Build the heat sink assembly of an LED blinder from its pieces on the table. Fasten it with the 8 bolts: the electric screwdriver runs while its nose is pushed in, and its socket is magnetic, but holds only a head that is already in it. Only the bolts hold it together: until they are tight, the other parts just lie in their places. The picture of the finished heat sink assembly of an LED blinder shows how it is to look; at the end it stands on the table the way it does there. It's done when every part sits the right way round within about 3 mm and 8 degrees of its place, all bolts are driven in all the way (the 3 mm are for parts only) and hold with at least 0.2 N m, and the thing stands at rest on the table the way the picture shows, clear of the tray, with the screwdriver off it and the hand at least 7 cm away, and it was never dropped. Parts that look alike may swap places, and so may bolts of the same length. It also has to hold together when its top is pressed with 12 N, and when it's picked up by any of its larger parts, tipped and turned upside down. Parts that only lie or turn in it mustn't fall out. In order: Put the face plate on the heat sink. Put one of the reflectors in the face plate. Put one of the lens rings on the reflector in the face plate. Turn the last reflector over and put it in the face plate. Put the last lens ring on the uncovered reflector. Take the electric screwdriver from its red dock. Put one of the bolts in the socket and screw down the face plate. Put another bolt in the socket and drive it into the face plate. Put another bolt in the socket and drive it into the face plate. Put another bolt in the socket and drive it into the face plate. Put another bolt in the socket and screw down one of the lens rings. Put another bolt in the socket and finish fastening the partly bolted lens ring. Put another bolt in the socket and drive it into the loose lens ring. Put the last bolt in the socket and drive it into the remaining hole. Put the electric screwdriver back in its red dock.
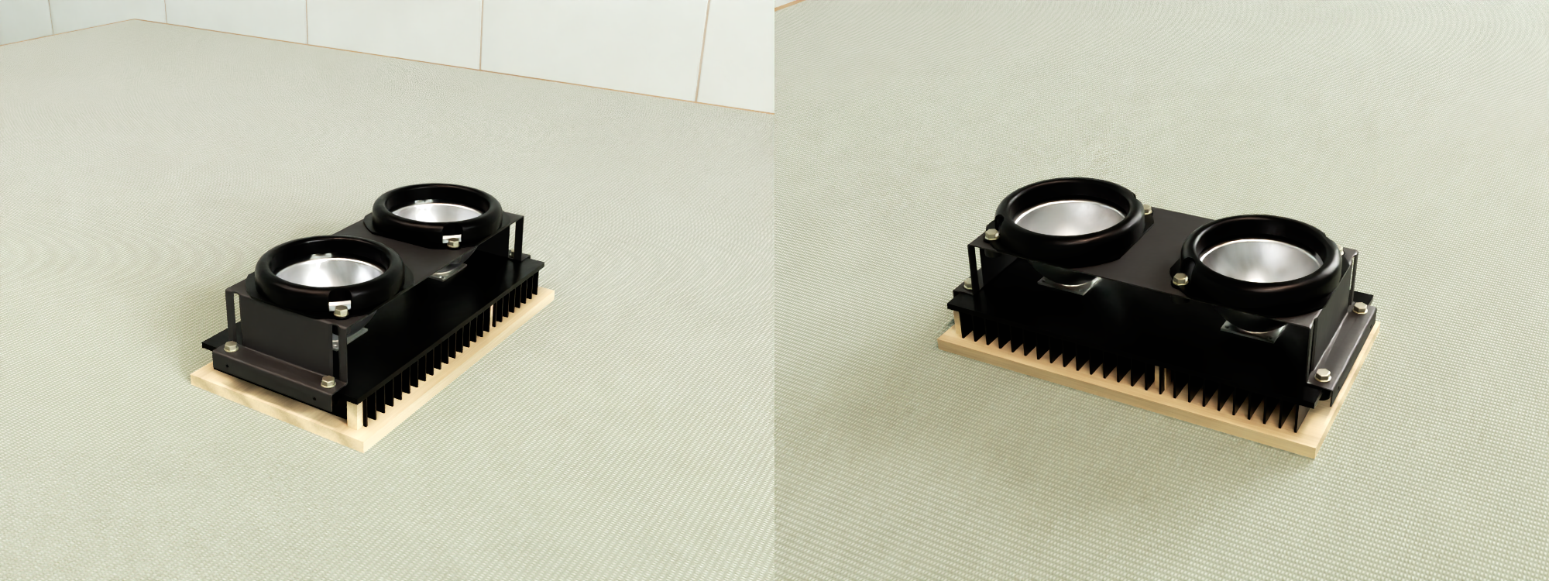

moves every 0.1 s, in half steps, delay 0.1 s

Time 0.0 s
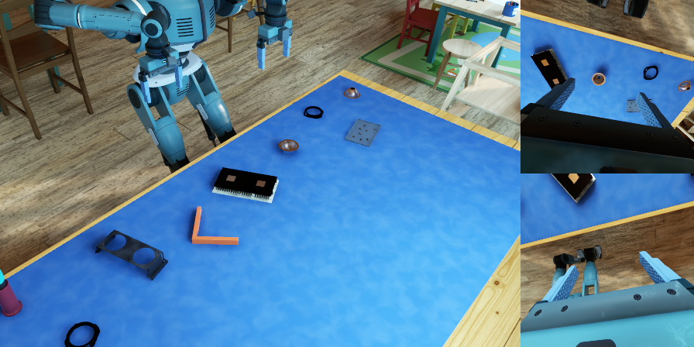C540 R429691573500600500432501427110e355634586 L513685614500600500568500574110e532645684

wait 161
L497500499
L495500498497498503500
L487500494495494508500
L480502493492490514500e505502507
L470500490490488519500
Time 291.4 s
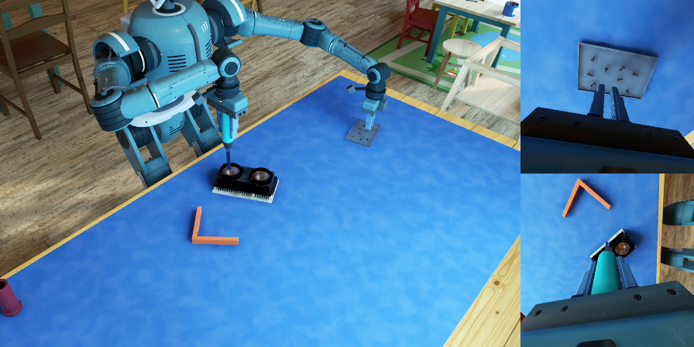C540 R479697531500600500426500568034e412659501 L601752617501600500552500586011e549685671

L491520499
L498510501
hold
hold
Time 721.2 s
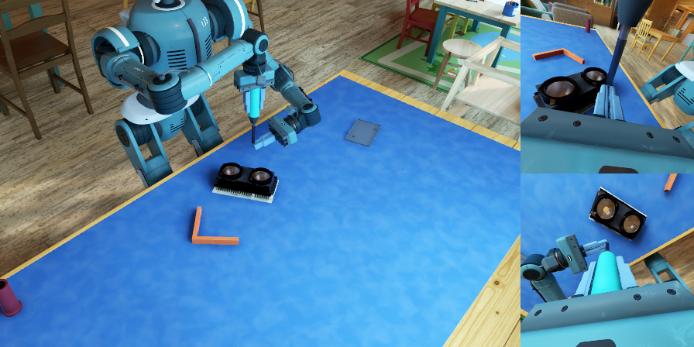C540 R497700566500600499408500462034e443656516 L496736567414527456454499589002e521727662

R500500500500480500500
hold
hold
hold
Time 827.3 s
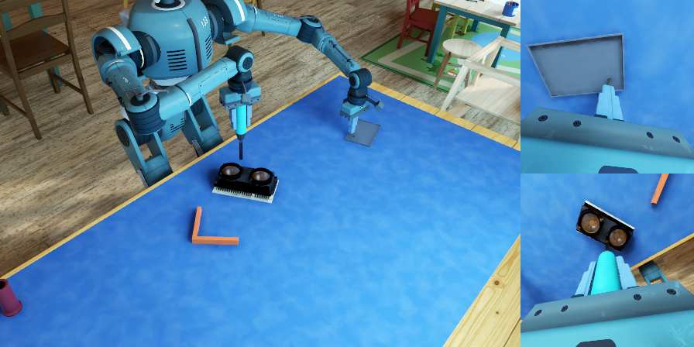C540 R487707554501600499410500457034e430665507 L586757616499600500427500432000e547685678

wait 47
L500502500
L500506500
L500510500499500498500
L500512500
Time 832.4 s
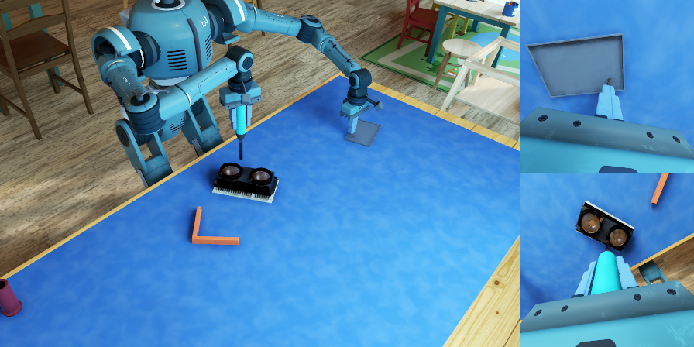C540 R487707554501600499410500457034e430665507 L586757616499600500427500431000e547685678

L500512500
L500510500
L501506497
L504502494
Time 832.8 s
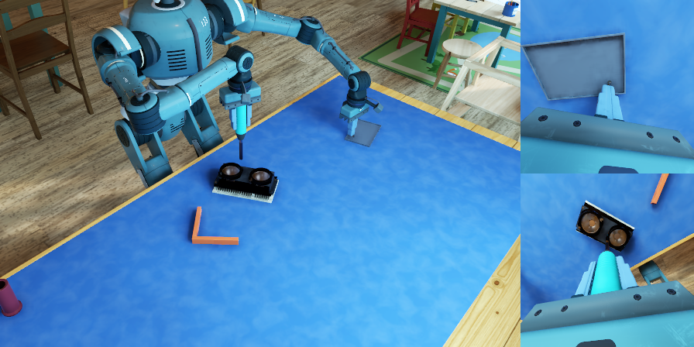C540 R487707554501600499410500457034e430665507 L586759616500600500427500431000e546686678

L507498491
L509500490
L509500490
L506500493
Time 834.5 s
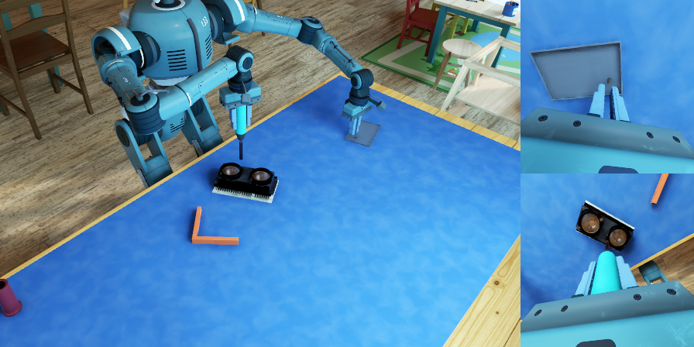C540 R487707554501600499410500457034e430665507 L588756614500600500427500431011e547686676

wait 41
L500502500500498500500
L499504498500496500500
L499506498500494500500
L500508500500492500500
L500508500500492500500
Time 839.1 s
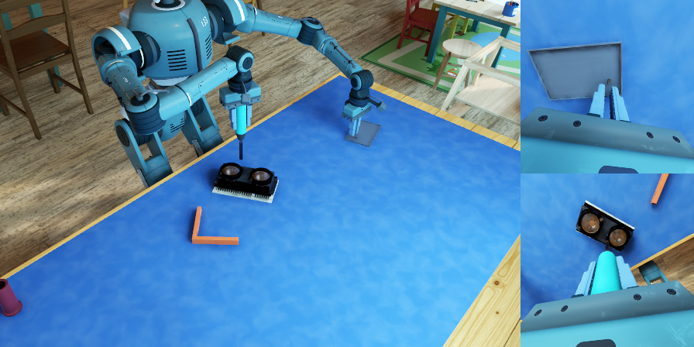C540 R487707554501600499410500457034e430665507 L588757614500600500430500429011e547686676

L499508498500492500500
L499508498
L499508498
L500508500
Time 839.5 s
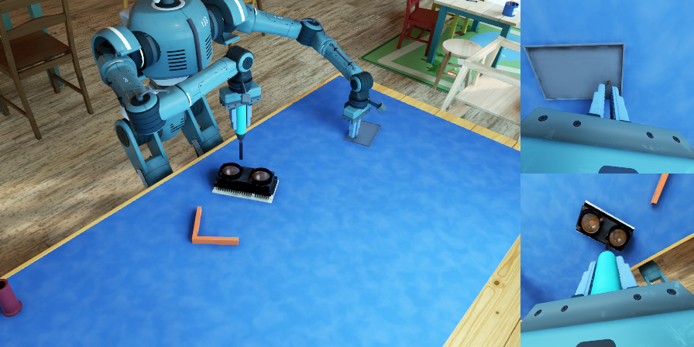C540 R487707554501600499410500457034e430665507 L588759614500600500433500426011e547687675

L500508500
L500508500
L500508500
L500506500
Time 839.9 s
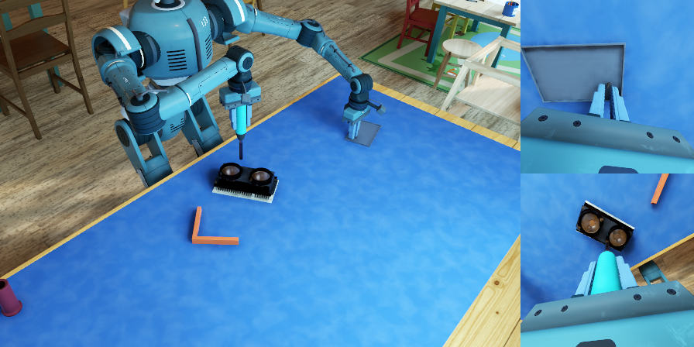C540 R487707554501600499410500457034e430665507 L588760614500600500433500426011e547688675

hold
L500500500
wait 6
L500500500500500500497
hold
hold
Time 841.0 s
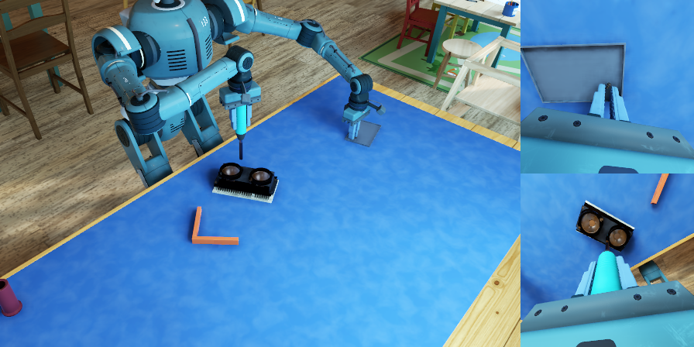C540 R487707554501600499410500457034e430665507 L588761614500600500433500426006e547688675

L500500500500500500497
hold
hold
hold
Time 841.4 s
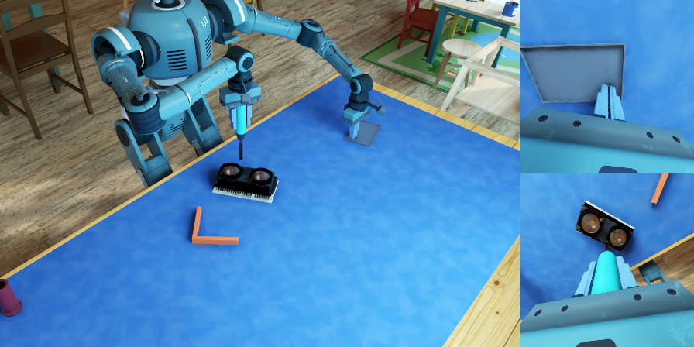C540 R487707554501600499410500457034e430665507 L588761614500600500433500426001e547688675

hold
hold
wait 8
L498496501
L498490501
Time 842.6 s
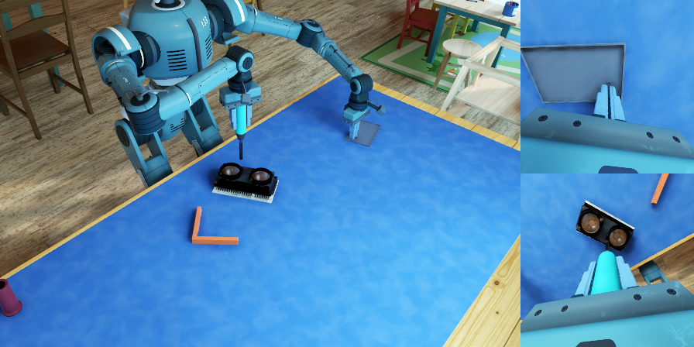C540 R487707554501600499410500457034e430665507 L588761614500600500433500426002e547688675

L500474500500498500500
L499458498501496502500
L489452494500482504500
L473454487495464510500
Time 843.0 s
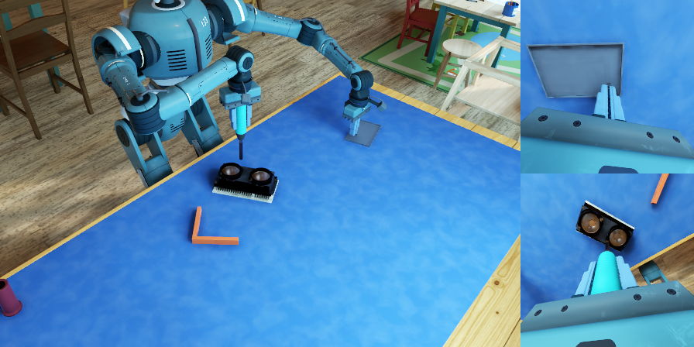C540 R487707554501600499410500457034e430665507 L588756614500600500434500425002e547686676

L463464482495452515500
L460474479496448517500
L457482478498446518500
L457486478499444520500
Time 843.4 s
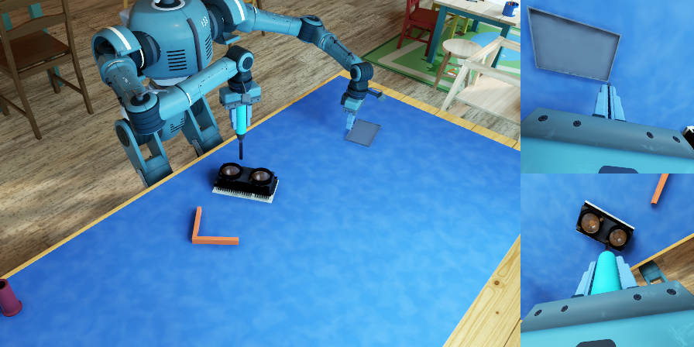C540 R487707554501600499410500457034e430665507 L581748610491600496460493409002e547685677

L459488477501444519500
L459488477503444520500
L457490478504444522500
L455492479504444522500e501500502
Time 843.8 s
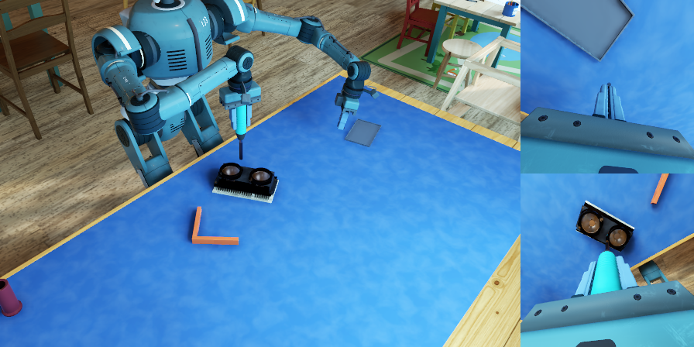C540 R487707554501600499410500457034e430665507 L572745606481598491501491400002e547686677

L457492478507446523500
L459490477507446523500
L459492477509446524500
L458494480512446525500
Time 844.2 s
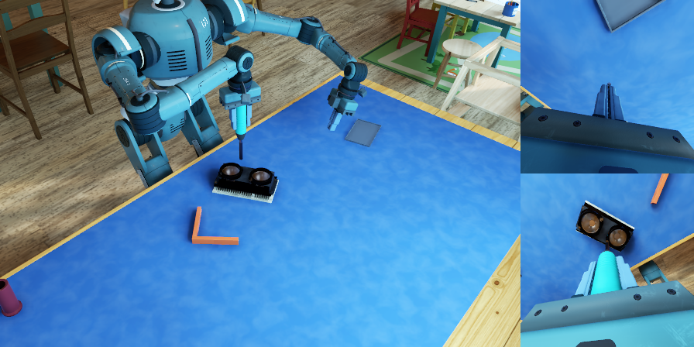C540 R487707554501600499410500457034e430665507 L564743601470594485540498409002e547686677

L457492478513448527500
L458492480515450527500
L458494480515450527500
L460494479517450528500
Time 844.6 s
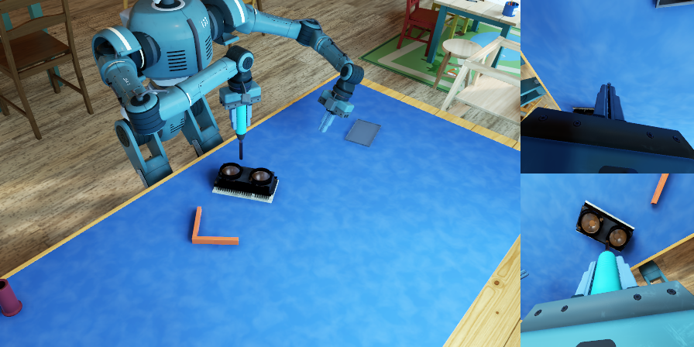C540 R487707554501600499410500457034e430665507 L555742596460589480570516431002e546688677

L460494479518450530500
L459494477520452529500e499502496
L457496478520454529500
L456496476522454530500
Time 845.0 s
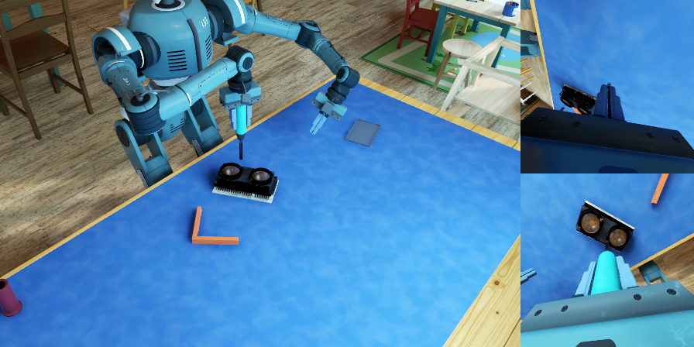C540 R487707554501600499410500457034e430665507 L547741593451584475584536459002e546689676

L457498478523456532500
L459494477523456532500
L458494480526456533500
L455496479528458534500
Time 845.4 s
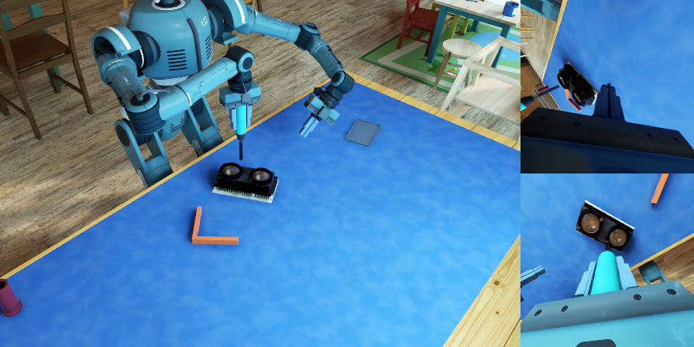C540 R487707554501600499410500457034e430665507 L538740588443576471581559494002e545691675

L457496478528460534500
L460496479528462534500e500504494
L460496479530462533500
L459494477531464535500
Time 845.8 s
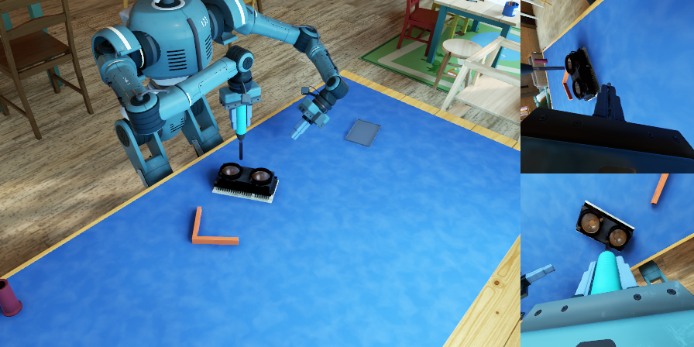C540 R487707554501600499410500457034e430665507 L528739583434566466557575534002e545693674

L459494477531466537500
L460494479533466536500
R500494500 L461494481535468536500
R500488500 L461494481535470536500
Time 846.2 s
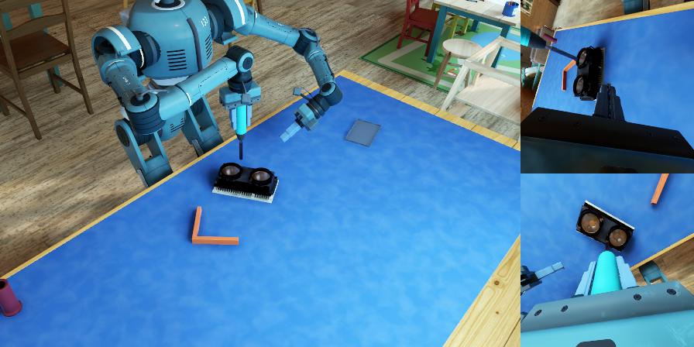C540 R487707553501600499410500457034e430665507 L519738578427557462525574562002e545695672

R505476507500496500500e506480504 L460496479536472538500
R509464513500490500500e512458508 L461496481536472538500e498508490
R516454526500478500500 L461496481537474539500
R526450539500470500500 L460496479536474538500
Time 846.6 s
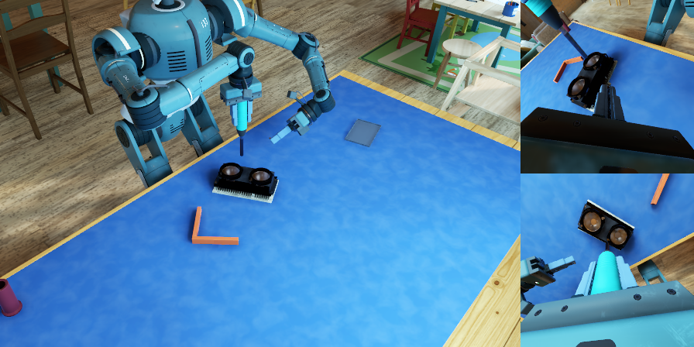C540 R488704554501600499411500455034e431660508 L511737575422548460496560580002e544698669

R531460548500462500500e547470533 L458500480538476539500
R535468547500460500500e542456535 L460496479538478539500
R527490537499468498500 L461496481536482538500
R518514523499480498500 L466498485532486533500
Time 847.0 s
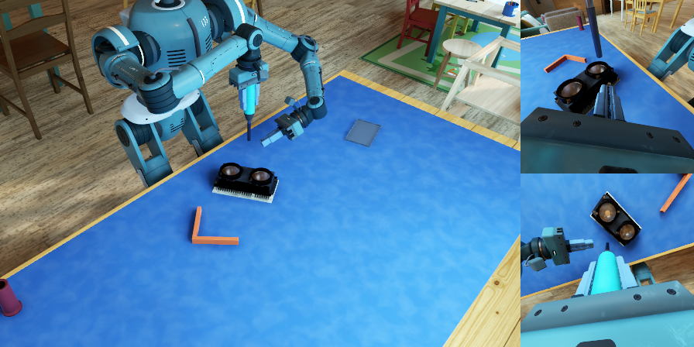C540 R494694564501600499426500433034e440653514 L502736570417535457465526590002e543700666

R508524510e508508505 L479498489525490525500
R503520503 L486500492517494515500
R500508500 L492500497509496507500
L497498499503498503500
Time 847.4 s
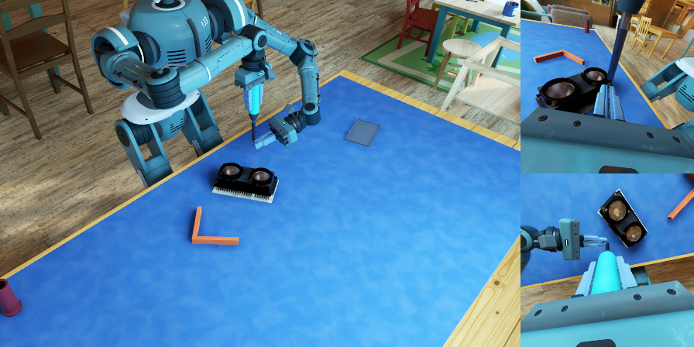C540 R497697567501600499432500427034e443653516 L497735567414528456455503589002e542702664

L500498500
R500498500
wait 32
R500500500
R498502501
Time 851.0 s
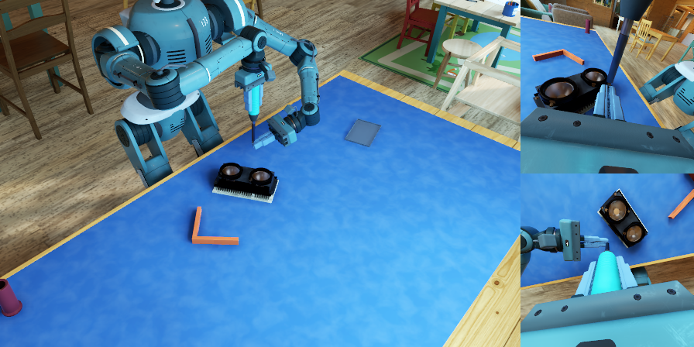C540 R497698567502600499432500427034e442653516 L496735567414527456454500589002e542702664

R498502501
R497502499
R500502500
R500504500
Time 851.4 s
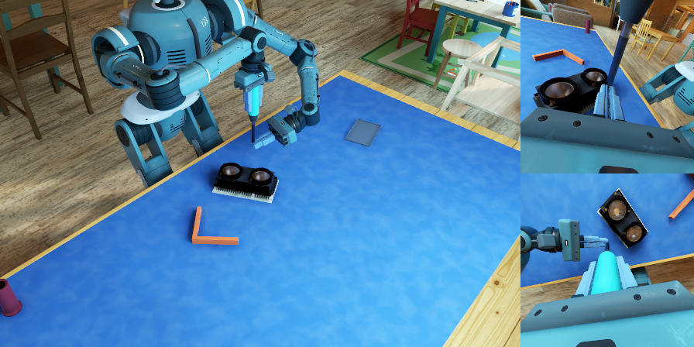C540 R496699567502600499432500427034e442653516 L496735567414527456454500589002e542702664

hold
R498504501
R500498500
R500496500
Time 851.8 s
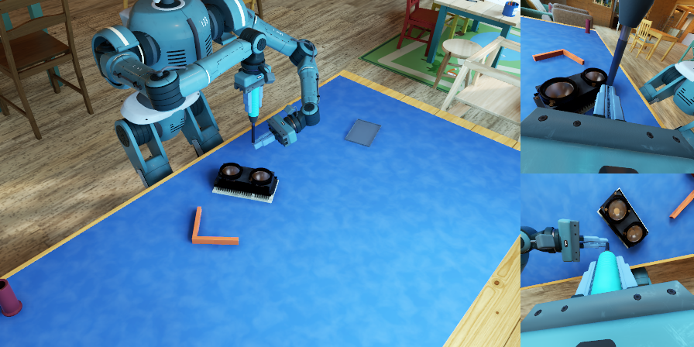C540 R496700567502600499432501427034e442654516 L496735567414527456454500589002e542702664

hold
hold
hold
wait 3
R500500500500486500500
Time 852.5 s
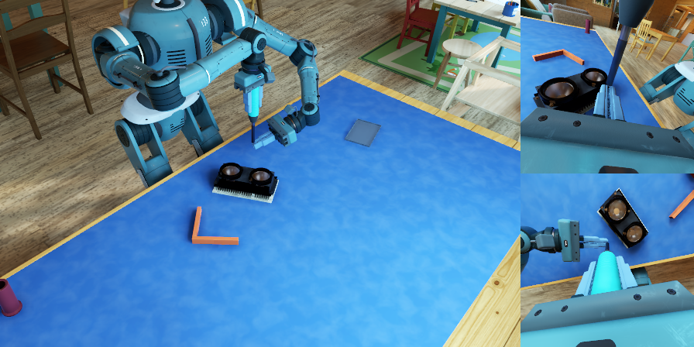C540 R497699567502600499432501427034e442654516 L496735567414527456454500589002e542702664

R498502501500462500500
R498502501500444500500
R500502500500436500500 L500498500
R500502500501434502500
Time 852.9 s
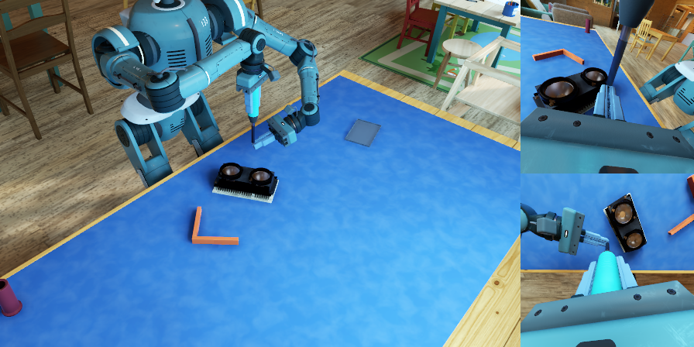C540 R496700567502600500456501410034e442655515 L496735567414527456454500589002e542702664

R500500500500436500500
R498500501
R498500501500512500500
R500502500500550500500
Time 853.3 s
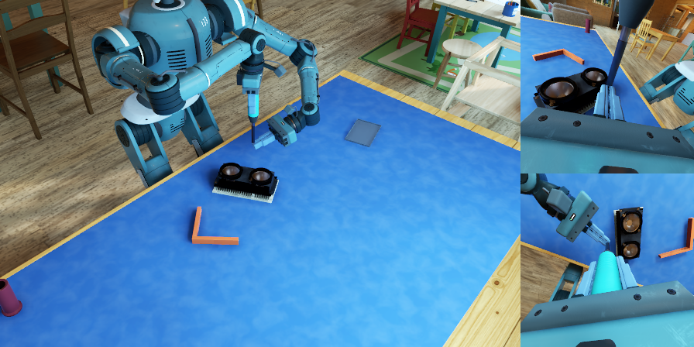C540 R497700567502600500488501401034e442656515 L496735567414527456454500589001e542702664

R500502500501566502500
R500500500501566502500
R498500501498564501500
R498500501498564501500
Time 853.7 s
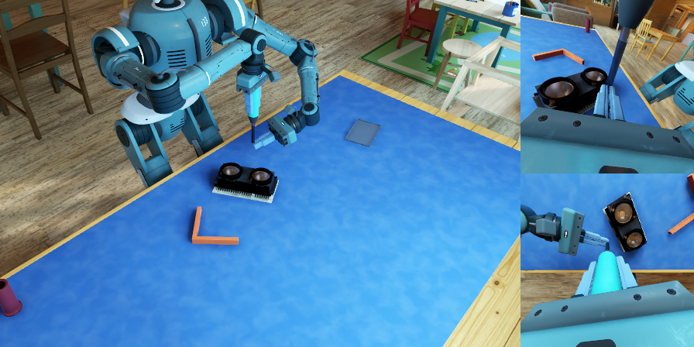C540 R497700567502600500445501416034e442655515 L496735567414527456454500589002e542702664

R498500501500568500500
R500502500500572500500
R500502500500572500500
R500500500500548500500
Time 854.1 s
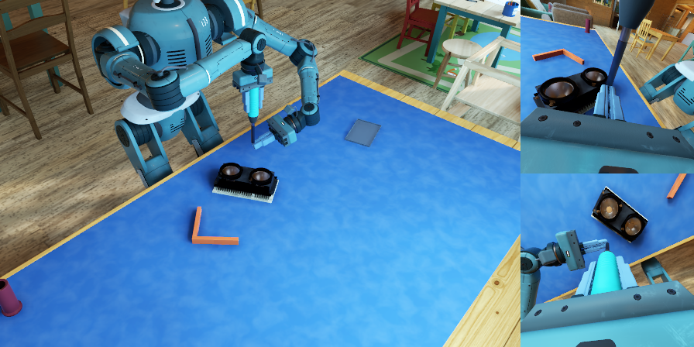C540 R496700567501600499412501453034e442654516 L496735567414527456454500589002e542702664

R500500500500506500500
R500500500500482500500
hold
R500500500500494500500
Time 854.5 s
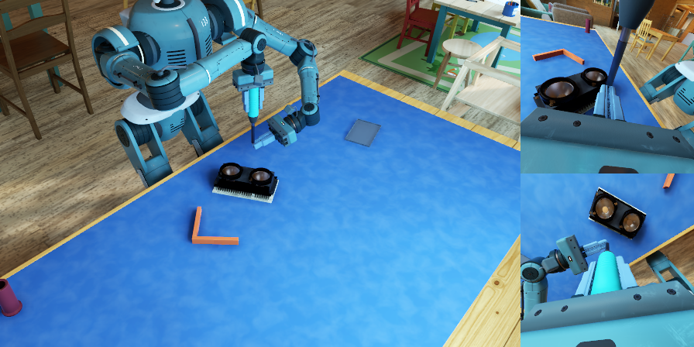C540 R496700567501600499409501460034e443654516 L496735567414527456454500589002e542702664

hold
hold
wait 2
R500500500500514500500
R500500500500538500500e499490503
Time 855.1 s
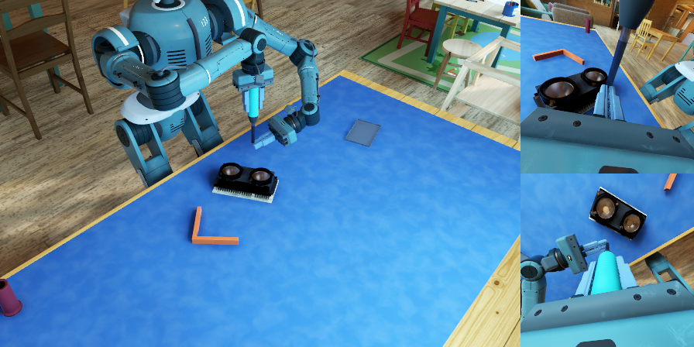C540 R496700567501600499410501457034e443654516 L496735567414527456454500589002e542702664

R500500500500556500500
R503500501500564500500
R503498501500566500500
R502500499500566500500
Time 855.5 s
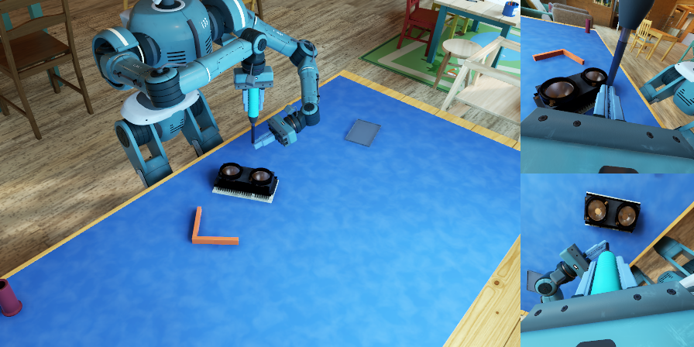C540 R496700567501600498400500491034e442652516 L496735567414527456454500589002e542703664

R500500500500536500500
R498500501500486500500
R499500503500450500500
R499498503500436500500
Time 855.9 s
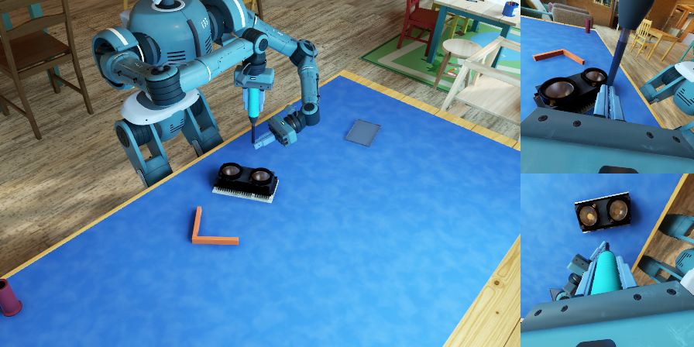C540 R497700567500600498402500518034e443651517 L496735567414527456454500589001e542703664

R499498503502434499500
R498498501502434499500
R498498501502434499500
R498498501501432502500
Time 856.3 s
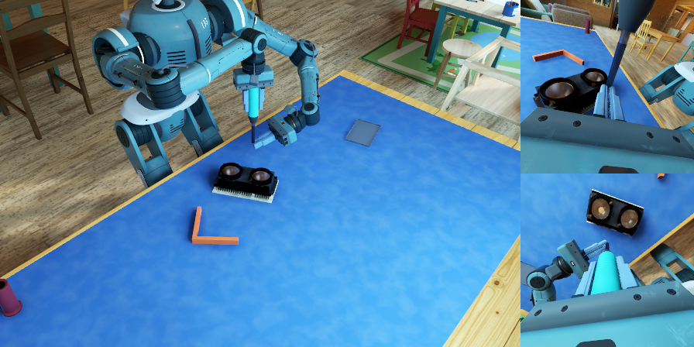C540 R496700567501600498405501467034e443653516 L496735567414527456454500589002e542703664

R498498501501430502500e499502498
R497498499501430502500
R497498499501448502500
R499498498501480502500
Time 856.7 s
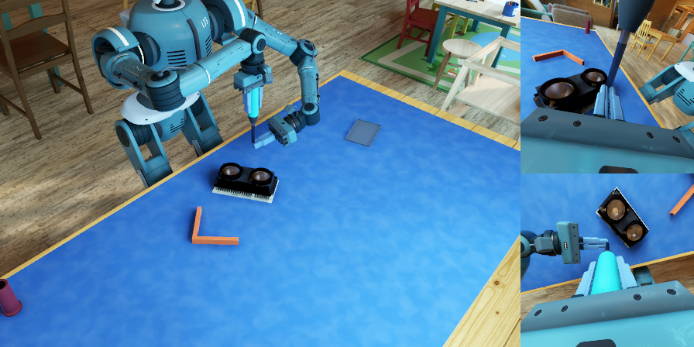C540 R496700567502600499428501430034e442654515 L496735567414527456454500589002e542703664

R499498498501488502500
R499498498500468500500
hold
R500498500499514503500
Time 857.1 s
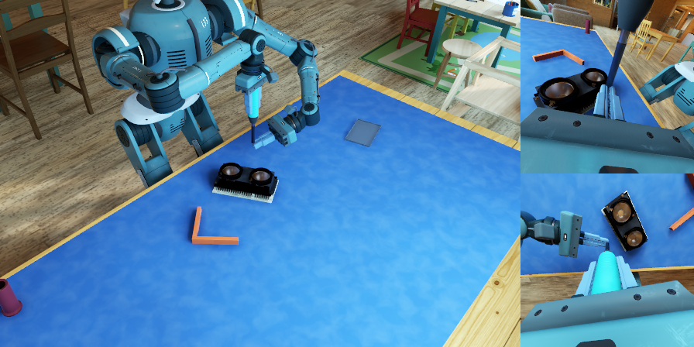C540 R496700566502600500449501414034e442655515 L496735567414527456454500589002e542703664

R502496499499550503500
R502496499499564503500
R500498500498566501500
R501498502498566501500
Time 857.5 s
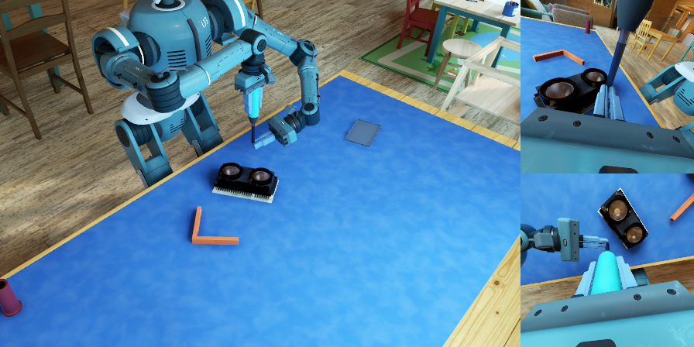C540 R497700566501600500429501429034e442655516 L496735567414527456454500589002e542703664

R501498502500566500500
R500496500500568500500
R500496500500570500500
R500498500500572500500
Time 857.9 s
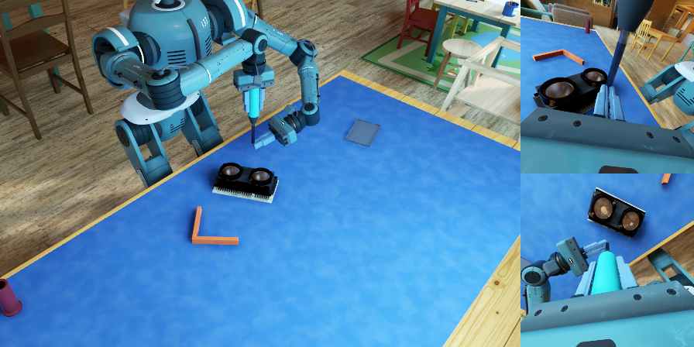C540 R497700567501600499407500464034e443653516 L496735567414527456454500589002e542703664

R500498500500548500500
R498498501499504498500
R498498501500482500500
R500498500500486500500
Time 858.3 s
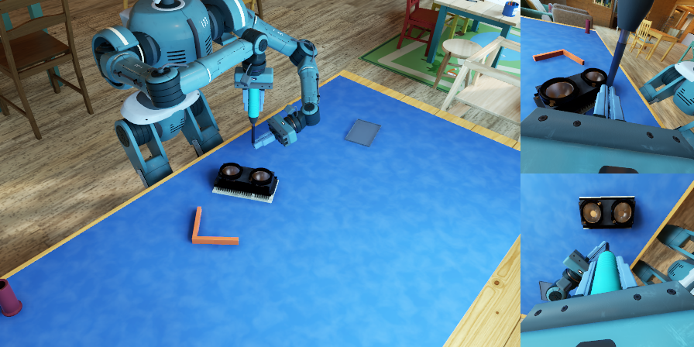C540 R496700567500600498400500501034e443652516 L496735567414527456454500589001e542703664

hold
hold
hold
hold
hold
